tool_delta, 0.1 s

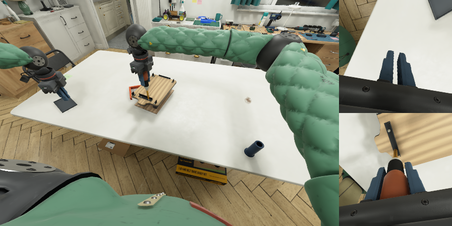R -126 385 545, 1 100 2, 52 -2 85, 34. L -545 442 483, -1 100 0, -9 0 100, 9. Camera 604, 0 76 65, 100 0 0

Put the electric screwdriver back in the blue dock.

R500500499500500499466 L500500500500500500501
